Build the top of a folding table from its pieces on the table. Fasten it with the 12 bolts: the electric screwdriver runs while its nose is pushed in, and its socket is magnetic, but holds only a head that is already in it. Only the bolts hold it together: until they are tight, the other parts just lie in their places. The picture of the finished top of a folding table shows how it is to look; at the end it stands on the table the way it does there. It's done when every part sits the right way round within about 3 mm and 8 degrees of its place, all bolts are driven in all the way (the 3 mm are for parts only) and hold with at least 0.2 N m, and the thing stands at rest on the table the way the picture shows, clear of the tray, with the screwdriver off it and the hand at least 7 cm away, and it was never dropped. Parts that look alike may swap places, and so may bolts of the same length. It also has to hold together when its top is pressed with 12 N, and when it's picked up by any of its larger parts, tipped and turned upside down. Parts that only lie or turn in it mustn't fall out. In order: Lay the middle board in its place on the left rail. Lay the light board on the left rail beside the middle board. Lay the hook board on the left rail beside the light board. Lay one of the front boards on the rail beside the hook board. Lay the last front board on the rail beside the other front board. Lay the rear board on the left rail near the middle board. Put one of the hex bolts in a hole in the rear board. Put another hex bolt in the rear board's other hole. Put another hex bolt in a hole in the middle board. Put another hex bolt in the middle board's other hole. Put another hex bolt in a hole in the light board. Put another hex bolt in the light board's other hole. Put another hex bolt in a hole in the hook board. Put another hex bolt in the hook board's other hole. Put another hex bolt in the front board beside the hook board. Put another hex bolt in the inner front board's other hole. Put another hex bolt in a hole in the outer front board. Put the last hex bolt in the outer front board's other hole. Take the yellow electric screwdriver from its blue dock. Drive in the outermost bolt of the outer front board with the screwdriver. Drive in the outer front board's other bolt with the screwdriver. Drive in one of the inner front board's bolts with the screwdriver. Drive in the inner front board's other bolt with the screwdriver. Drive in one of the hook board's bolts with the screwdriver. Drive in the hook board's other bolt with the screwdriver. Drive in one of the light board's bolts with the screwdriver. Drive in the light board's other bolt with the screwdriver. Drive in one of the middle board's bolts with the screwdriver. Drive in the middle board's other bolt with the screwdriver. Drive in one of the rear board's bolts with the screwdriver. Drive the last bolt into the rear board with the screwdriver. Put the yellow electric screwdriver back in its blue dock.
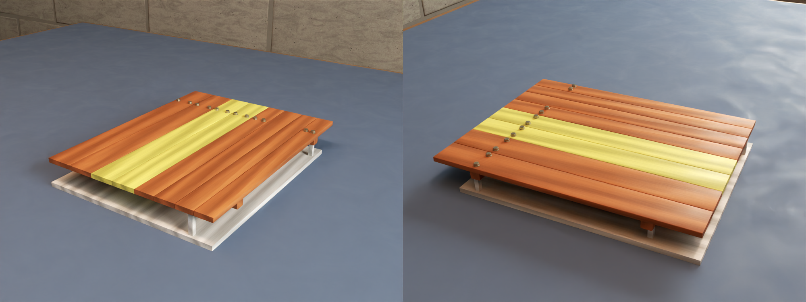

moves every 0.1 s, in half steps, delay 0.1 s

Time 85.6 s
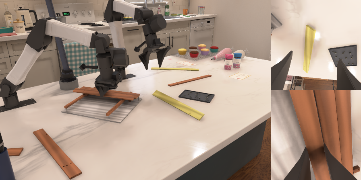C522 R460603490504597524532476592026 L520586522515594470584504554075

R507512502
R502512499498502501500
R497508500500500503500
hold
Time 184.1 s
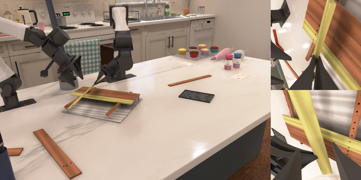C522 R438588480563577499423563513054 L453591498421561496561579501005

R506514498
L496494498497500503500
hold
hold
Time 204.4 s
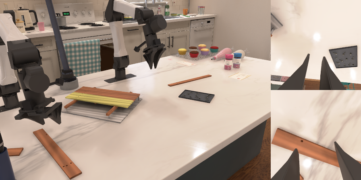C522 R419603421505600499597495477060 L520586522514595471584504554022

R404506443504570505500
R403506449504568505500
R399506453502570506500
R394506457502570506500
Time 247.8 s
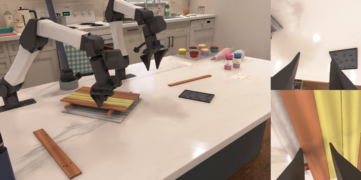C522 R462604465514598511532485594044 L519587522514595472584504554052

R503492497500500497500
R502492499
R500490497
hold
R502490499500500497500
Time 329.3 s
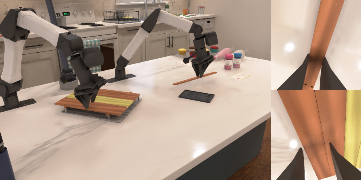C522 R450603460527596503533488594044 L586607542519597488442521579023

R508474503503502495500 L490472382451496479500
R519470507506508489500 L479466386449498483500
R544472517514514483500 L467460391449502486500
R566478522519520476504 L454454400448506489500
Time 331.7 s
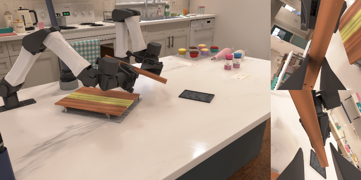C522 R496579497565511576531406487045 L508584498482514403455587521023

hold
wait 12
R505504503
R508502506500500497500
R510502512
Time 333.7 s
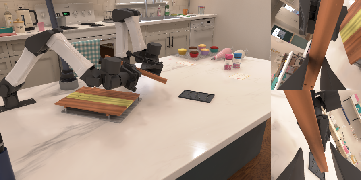C522 R500579501565509575529405486045 L508584498482514403455587521023

R512504511
R507502505
hold
R503502503
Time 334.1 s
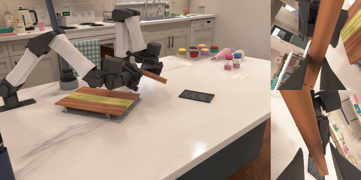C522 R501579503565508576529405486045 L508584498482514403455587521023

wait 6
R501500502
R500498503499500498473
hold
hold
hold
hold
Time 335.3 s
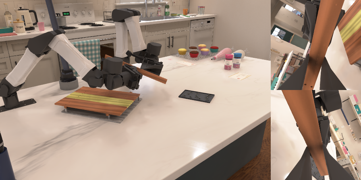C522 R501579502565508576528405486022 L508584498482514403455587521023

R501496502502500499494
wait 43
L496496501499502498517
hold
hold
hold
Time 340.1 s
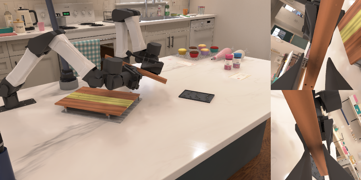C522 R501579503565508576528405486022 L508583498482514403455587520040

R499496498 L497498503
R497496490 L502498511
R494494484497500500500 L507496518499500498500
R496484474493504501500 L517496525499498496500
R496472474483508504500 L524498522504496489500
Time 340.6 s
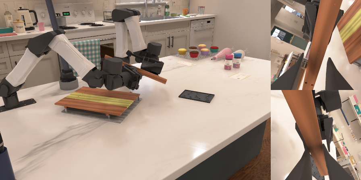C522 R500579501565509576528405487022 L508583499482513403455587520040

R487456488470508508500 L535508507509492477500
R469448503456506514500 L542514488517492462500
R445452510449502517500 L542526472526494451500
R430470523445496521500 L538528467534498442500
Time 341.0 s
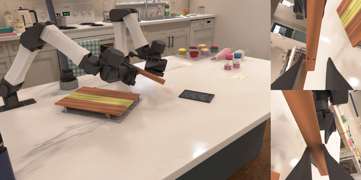C522 R497576499567528569536407503022 L514585501489521403468592524040

R432502535444490524500 L526530472539506440500
R446534538443490525500 L518526484543512442500
R463566537440490525500 L514520501545516445500
R475578532437490522500 L507512515545520448500
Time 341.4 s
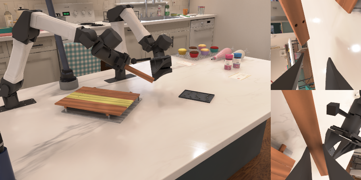C522 R485577504556563554549422539022 L521591496500548412505588547040

R477572525436486518500 L504506529546526450500
R475558517438484517500 L499500538546532452500
R469550510436480518500 L496492548547536457500
R466542506433478518500 L494482555547538460500
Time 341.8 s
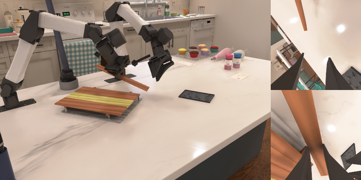C522 R478592509540589521553459574022 L521594502507574433545557568040

R462530501435476516500 L494474563547542462500
R462518499438474517500 L495470568547542465500
R468508496444474514500 L495466565543540471500
R473506497451478510500 L496466556536536477500
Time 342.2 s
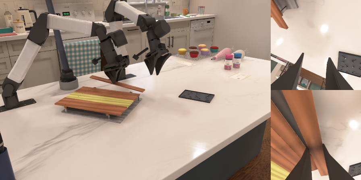C522 R472597509530595490543496590022 L520590513511588454571525566040

R480510496462484509500 L497472539524526485500
R489514496474488507500 L497480524513516491500
R495516497 L498488510
R496512498
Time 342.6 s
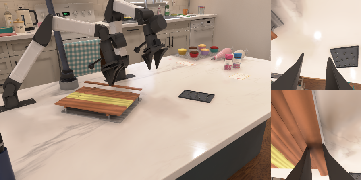C522 R468599508527591468531524592022 L519586522514594469584505553040

hold
hold
L501494502
hold
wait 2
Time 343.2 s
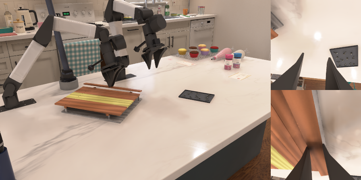C522 R468601508527591467530524592022 L519586522514594469584505553040

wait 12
R500502500
R500504500497498500500
R501508502
R500510500497498500500
R500510500497498500500
R500512500496498501500
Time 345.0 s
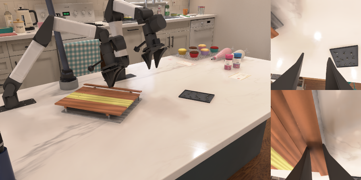C522 R468602508527590467530525592022 L519586522514594469584505553040

R500510500
R502508499
R502508499
hold
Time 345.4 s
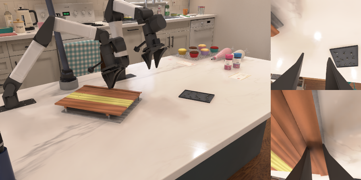C522 R467603508526590466529526592022 L519586522514594469584505553040

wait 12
R500504500501500502500
R502502499
R500502500
hold
R500504500
R501506502
hold
hold
R502504499
hold
hold
hold
hold
hold
hold
hold
hold
hold
R500502500
R500498500500500500514
R500498500499500498510
hold
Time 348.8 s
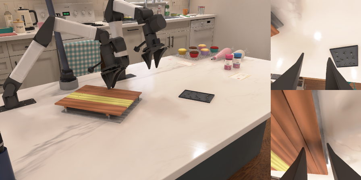C522 R467603508527590466529526592035 L519586522514594469584505553040

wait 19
R502494499
R503492495
R502490496500500497500
R500490494
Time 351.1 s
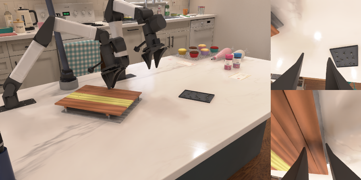C522 R467603507527590465529527592032 L519586522514594469584505553040

R498492491
R498494489499500498500
R498494489
R499494493499500498500
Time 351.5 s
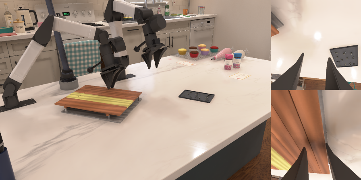C522 R467602506527590465529527592032 L519586522514594469584505553040

R497496497497500500500
R496502501497500503500
R496502498
R498502501
R498502501498500501500
R498502504
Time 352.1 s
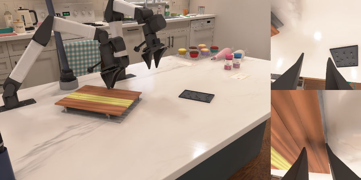C522 R467603507527590465529527592032 L519586522514594469584505553040

R498504504
hold
hold
hold
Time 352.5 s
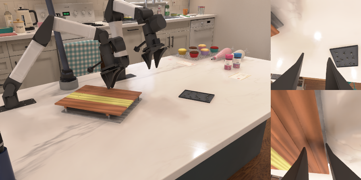C522 R467603507527590465529527592032 L519585522514594469584505553040

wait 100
R499498498 L503498500502500499485
R500486497499500498500 L511502498504496502500
R500474500 L522506492507490505500
R499466498 L540510479509484508500
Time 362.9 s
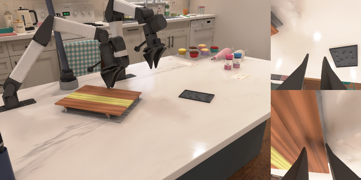C522 R467602507527590465529527592032 L521586521514595471583505555025

R500466497 L557512472511478509500
R500476497500500500500 L575522467513470510500
L585532467515466511500
R502490499 L587546473518466511500
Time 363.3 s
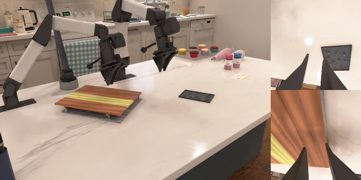C522 R467597506526590465529527592032 L532588515512597480573505568025

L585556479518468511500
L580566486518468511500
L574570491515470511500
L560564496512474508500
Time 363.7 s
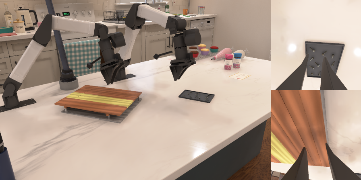C522 R467597506527590465529527592032 L548599511506600494556502583025

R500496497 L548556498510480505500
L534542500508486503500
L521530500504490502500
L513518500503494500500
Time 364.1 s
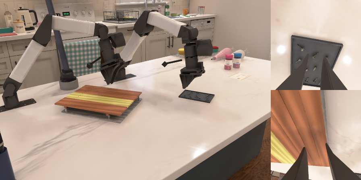C522 R467597506527590465529527592032 L556609511503600500545499589025

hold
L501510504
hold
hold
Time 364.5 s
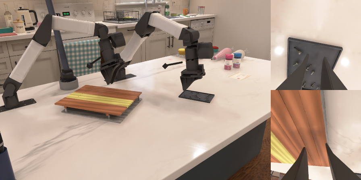C522 R467597506527590465529527592032 L557609510503600500545498590025

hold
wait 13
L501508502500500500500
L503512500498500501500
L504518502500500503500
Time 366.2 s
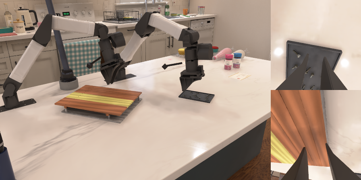C522 R467597506527590465529527592032 L557610510502600500545499589025

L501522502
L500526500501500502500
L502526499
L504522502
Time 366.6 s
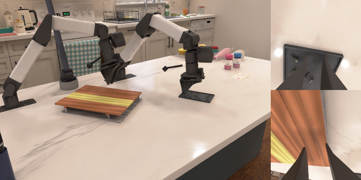C522 R467597506527590465529527592032 L557614510502600501545499589025

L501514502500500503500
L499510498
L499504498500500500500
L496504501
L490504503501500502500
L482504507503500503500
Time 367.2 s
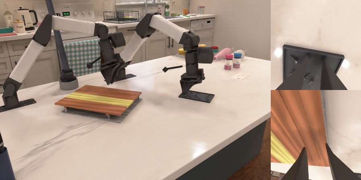C522 R467597506527590465529527592032 L557613510503600500545499589025

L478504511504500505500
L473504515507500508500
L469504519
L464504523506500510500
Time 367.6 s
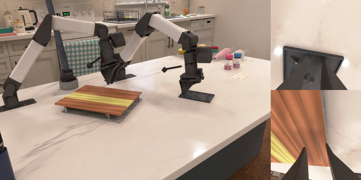C522 R467597506527590465529527592032 L556613510504600500545498589025

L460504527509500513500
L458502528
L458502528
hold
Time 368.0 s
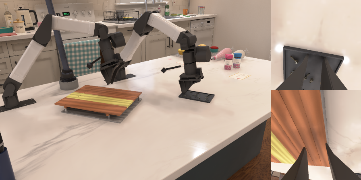C522 R467597506527590465529527592032 L556614511506600498545499589025

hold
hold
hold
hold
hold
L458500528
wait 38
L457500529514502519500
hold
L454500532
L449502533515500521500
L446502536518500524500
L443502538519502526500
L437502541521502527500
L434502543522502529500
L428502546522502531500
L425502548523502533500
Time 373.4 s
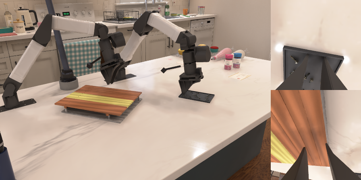C522 R467597506527590465529527592032 L555614511505600498545499589025

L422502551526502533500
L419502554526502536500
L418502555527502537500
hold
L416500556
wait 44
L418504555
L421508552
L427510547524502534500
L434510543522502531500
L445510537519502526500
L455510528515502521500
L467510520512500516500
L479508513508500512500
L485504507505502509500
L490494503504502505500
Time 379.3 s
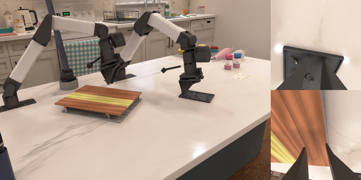C522 R467597506527590465529527592032 L557613511506600498545499589025

L491486502503502503500
L494478505503500503500
L494476502501500502500
L498478501
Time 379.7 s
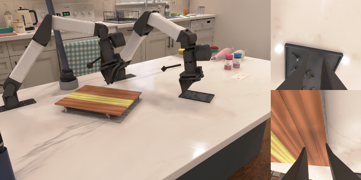C522 R467597506527590465529527592032 L556611510506600499545498589025

hold
L500486497
hold
hold
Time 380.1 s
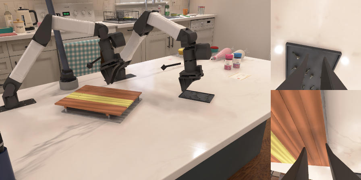C522 R467597506527590465529527592032 L556610511505600499545498589025

hold
hold
hold
hold
hold
hold
hold
hold
hold
L502490499499500498500
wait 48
L503494500499500498488
L511500498498502501500
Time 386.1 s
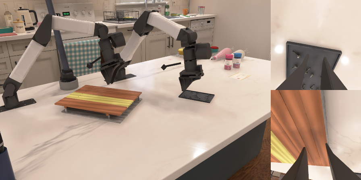C522 R467597506527590465529527592032 L556610510506600499545498589025

L523506496498506501500
L539508496498510501500
L546510498498512501500
L543510498497512500500
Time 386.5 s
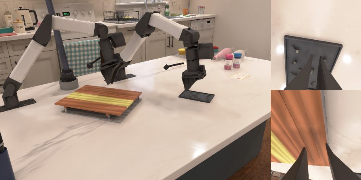C522 R467597506527590465529527592032 L560610510505600498548499588013

L531506500496510498500
L518502500
hold
hold
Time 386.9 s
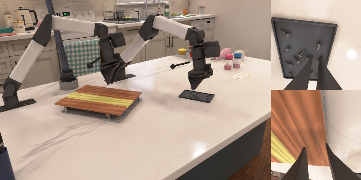C522 R467597506527590465529527592032 L566611510505600497554500584013

hold
hold
hold
hold
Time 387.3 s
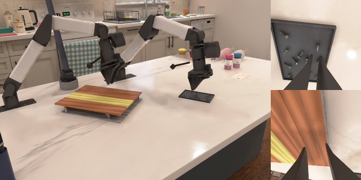C522 R467597506527590465529527592032 L567610510506600496554500584013

hold
hold
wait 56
L499510498500504503500
L495502494498510501500
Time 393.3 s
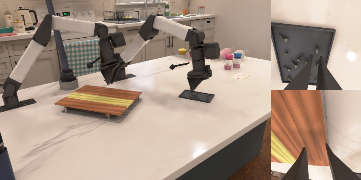C522 R467597506527590465529527592032 L567610510506600496554500584013

L492494497497520500500
L480492499498536501500
L472490498498550504500
L466490497498558507500
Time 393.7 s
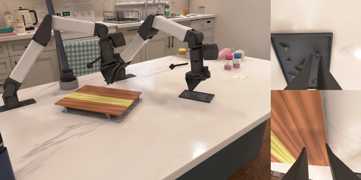C522 R467597506527590465529527592032 L564610510504600495568501573013

L469488500498554507500
L474490504500540506500
L481490503500524503500
L487492503
